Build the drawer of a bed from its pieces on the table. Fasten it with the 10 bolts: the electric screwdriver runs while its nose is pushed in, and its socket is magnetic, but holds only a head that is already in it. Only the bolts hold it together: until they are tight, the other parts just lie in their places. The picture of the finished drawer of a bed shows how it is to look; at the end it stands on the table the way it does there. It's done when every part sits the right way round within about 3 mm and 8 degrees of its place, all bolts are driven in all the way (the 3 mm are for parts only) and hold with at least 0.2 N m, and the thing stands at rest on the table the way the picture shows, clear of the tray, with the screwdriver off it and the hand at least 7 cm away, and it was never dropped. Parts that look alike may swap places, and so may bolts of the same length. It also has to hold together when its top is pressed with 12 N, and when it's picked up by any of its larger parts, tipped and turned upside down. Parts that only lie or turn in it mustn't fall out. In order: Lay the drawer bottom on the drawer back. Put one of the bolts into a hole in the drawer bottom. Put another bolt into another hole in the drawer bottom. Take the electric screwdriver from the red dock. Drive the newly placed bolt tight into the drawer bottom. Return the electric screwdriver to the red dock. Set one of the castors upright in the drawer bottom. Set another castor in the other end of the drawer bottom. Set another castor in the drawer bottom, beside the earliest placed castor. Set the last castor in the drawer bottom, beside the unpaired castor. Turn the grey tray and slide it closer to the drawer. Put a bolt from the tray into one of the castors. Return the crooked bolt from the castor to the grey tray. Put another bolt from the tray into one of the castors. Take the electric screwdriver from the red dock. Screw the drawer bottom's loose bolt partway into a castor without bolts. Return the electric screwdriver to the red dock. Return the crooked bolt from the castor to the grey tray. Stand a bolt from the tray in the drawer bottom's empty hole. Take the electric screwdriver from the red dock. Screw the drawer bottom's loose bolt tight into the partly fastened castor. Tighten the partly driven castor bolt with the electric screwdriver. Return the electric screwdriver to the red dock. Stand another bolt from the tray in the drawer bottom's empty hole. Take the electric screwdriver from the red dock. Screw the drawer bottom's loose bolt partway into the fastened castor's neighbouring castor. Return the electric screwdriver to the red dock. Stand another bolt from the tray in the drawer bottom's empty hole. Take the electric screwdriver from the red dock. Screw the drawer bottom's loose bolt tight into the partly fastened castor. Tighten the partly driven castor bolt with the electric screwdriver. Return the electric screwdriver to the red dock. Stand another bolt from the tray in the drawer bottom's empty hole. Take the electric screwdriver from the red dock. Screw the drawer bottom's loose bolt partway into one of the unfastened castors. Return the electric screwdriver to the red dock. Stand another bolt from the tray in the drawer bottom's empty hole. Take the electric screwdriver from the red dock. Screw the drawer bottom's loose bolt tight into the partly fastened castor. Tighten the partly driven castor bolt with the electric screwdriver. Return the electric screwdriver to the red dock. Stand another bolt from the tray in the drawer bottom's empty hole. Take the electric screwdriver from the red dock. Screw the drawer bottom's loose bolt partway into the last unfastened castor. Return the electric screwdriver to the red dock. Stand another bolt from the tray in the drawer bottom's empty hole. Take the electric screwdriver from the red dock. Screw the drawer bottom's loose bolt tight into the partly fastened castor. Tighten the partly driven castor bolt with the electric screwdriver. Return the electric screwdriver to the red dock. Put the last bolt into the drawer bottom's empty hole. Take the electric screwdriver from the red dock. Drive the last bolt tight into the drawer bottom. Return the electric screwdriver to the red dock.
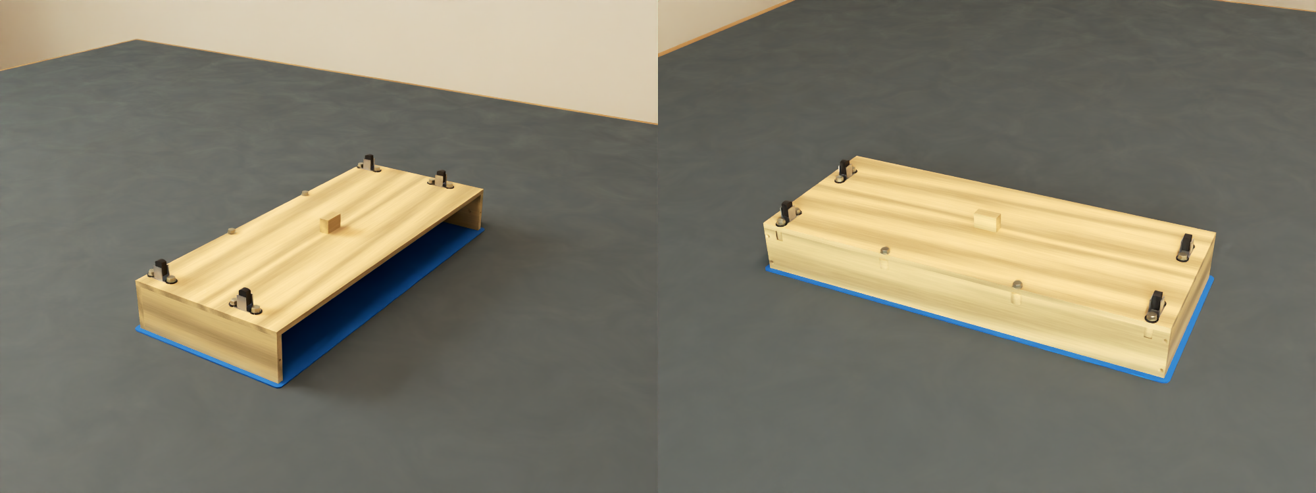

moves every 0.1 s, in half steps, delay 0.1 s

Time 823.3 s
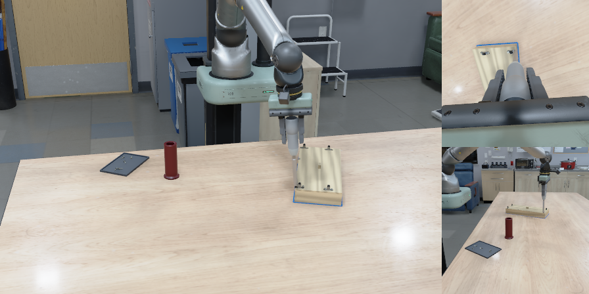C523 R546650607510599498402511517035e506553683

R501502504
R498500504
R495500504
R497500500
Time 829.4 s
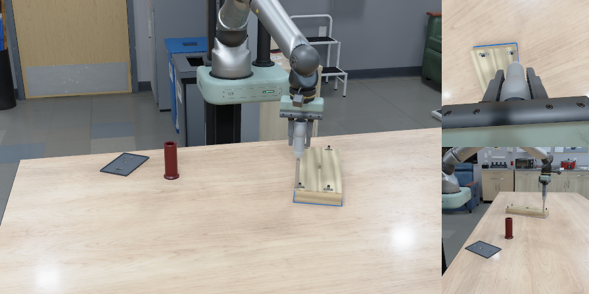C523 R550652607500600500402500517035e515556681

R500506503
hold
hold
hold
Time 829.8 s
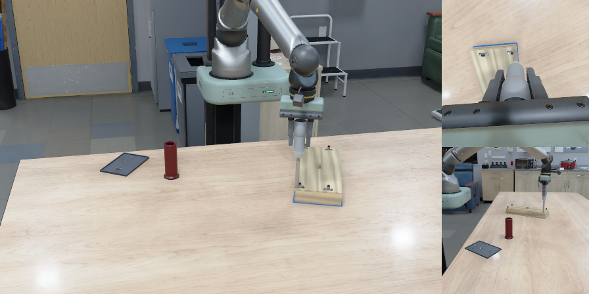C523 R550652607500600500401500517035e515556681

hold
hold
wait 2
R498502501
R498496501
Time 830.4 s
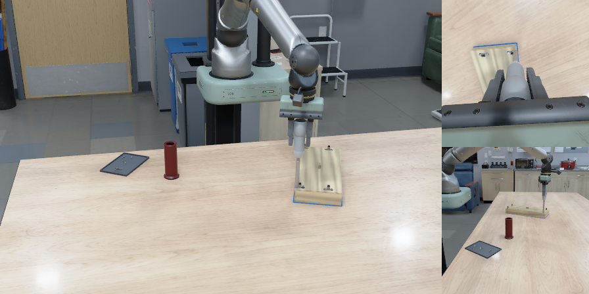C523 R550652607500600500402500517035e515556681

hold
hold
hold
hold
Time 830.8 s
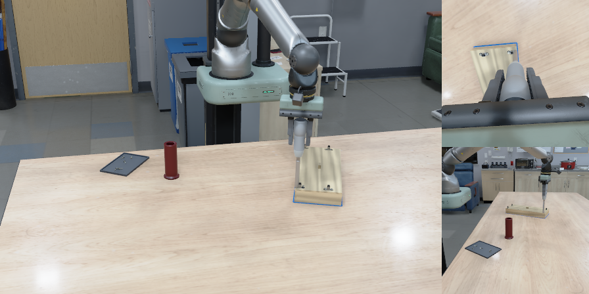C523 R549652607500600500402500517035e515556681

hold
hold
hold
R498500501502500499500
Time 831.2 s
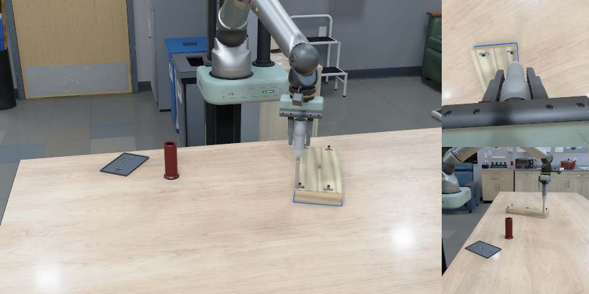C523 R549652607500600500402500517035e514555681

R484502503500500487500
R468502505496500473500
R461504509495500465500e404486512
R464508509495500465500
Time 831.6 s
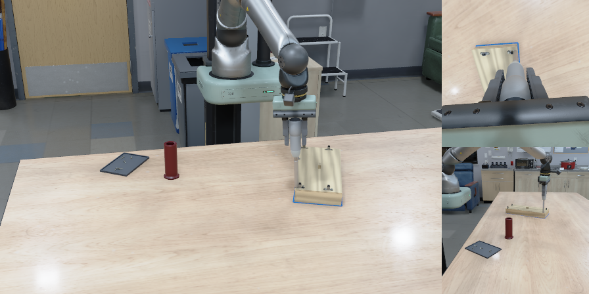C523 R545652608515599497403516517035e500553683

R462510508495500468500
R462512508495500468500
R469508507497500477500
R480504504500500490500
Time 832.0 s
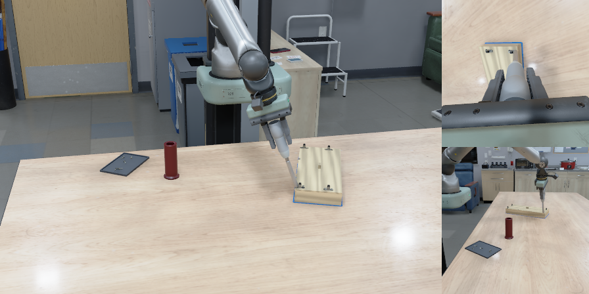C523 R537654609541591493410541516035e481555686

R491496502503500503500
R500490500503500510500
R506480498502500512500
R510472497502500512500
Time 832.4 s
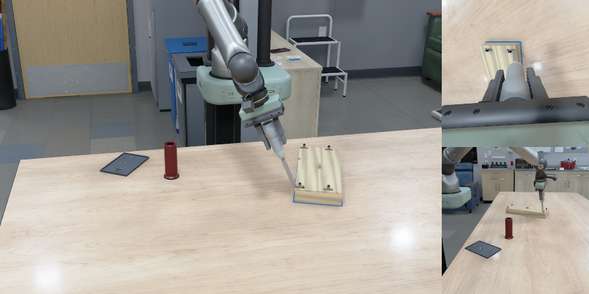C523 R535653610538592494409539516035e484553686

R518472493504500517500
R532474492505500525500
R544478487504500530500
R550480485505500532500
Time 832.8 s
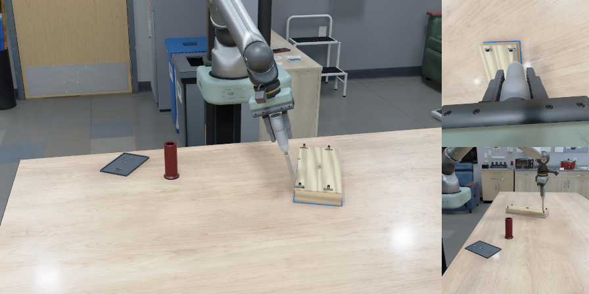C523 R541647608524597497404524517035e498551685

R553488482505500532500
R552496481504500530500
R547498482504500527500
R540500485505500522500
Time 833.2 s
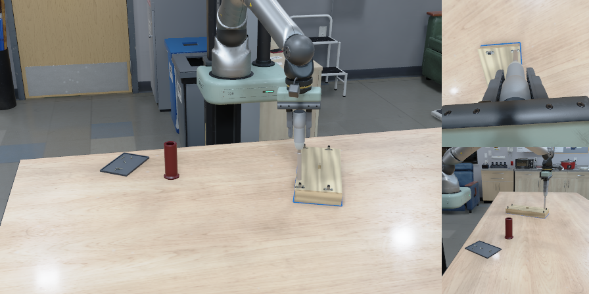C523 R552645604501600501402500517035e517557681

R528506490503500516500
R516510492500500510500
R507506496501500504500
hold
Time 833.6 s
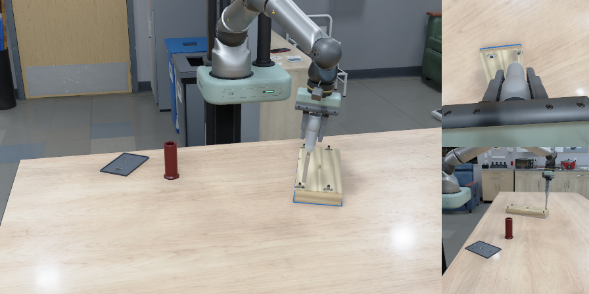C523 R557646602490599502402490517035e524563679

hold
hold
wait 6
R501500502
R502504509
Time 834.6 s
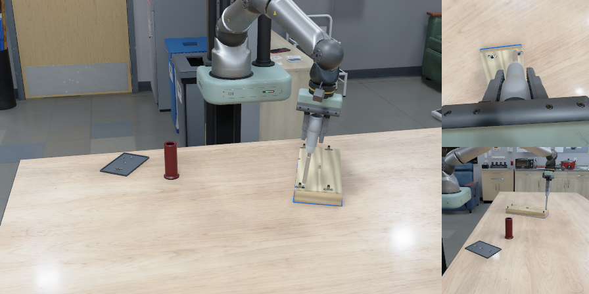C523 R557647602490599503402489517035e525564678

R501508517
R500510516
R500508510
R500506503
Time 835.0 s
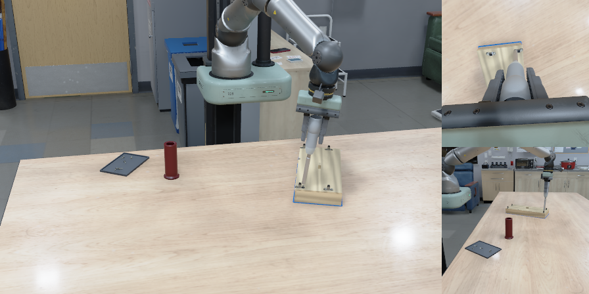C523 R557649605490599503402489517035e524561679

R498504501
R498506501
R500506500
R500506500
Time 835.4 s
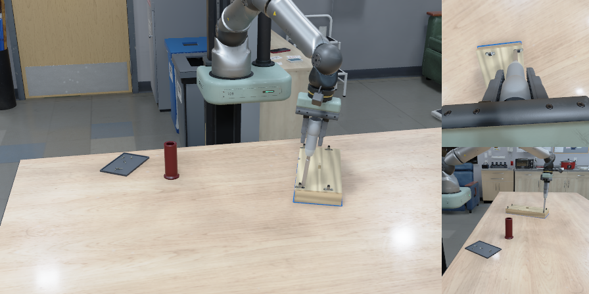C523 R557651605490599503402489518035e524562679

R500506500
R500506500
R500508500
R500510500
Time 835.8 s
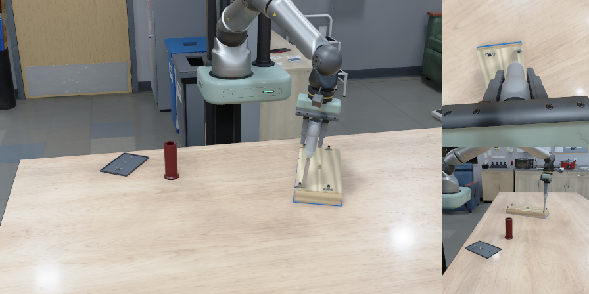C523 R557651605490599503402489518035e524562679

hold
R500508500
hold
hold
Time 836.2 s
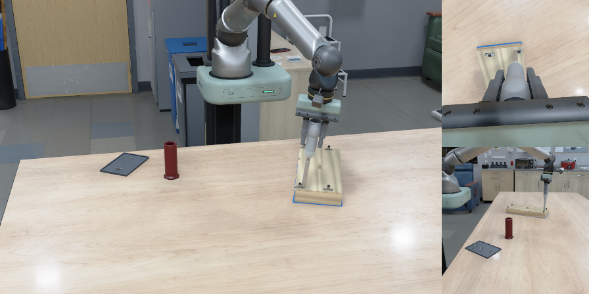C523 R557652605490599503402489517035e525563679

R501508502
hold
R500508500
hold
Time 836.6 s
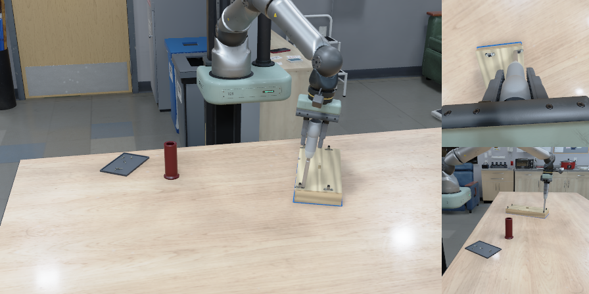C523 R557652605489599503402489517035e525563679

hold
R500508500
hold
hold
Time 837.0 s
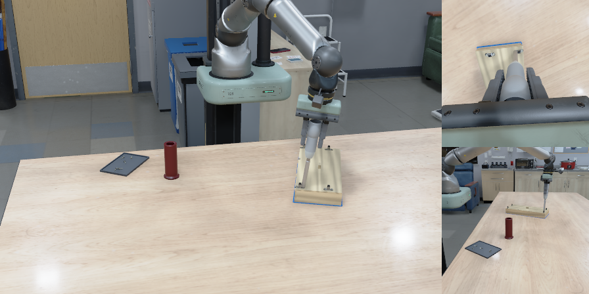C523 R557652605490599503402489517035e525563679

hold
hold
hold
hold
